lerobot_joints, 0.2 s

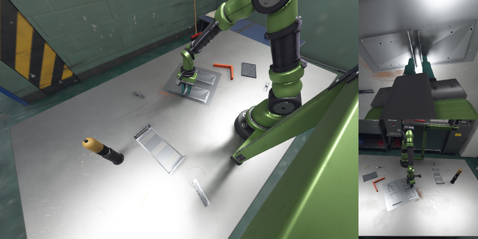R joints -24 31 -13 112 -1 44 56, 384 90 24, 1 0 -100, -89 -45 -1, 22. Camera 31 455 531, 39 -35 -85, -66 -75 0
{"j1.pos": -23.7, "j2.pos": 30.8, "j3.pos": -12.7, "j4.pos": 112.1, "j5.pos": -0.6, "j6.pos": 43.8, "j7.pos": 55.9, "grip.pos": 24}

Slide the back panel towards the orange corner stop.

{"j1.pos": -23.4, "j2.pos": 30.5, "j3.pos": -12.3, "j4.pos": 112.5, "j5.pos": -1.6, "j6.pos": 44.2, "j7.pos": 53.6, "grip.pos": 0}
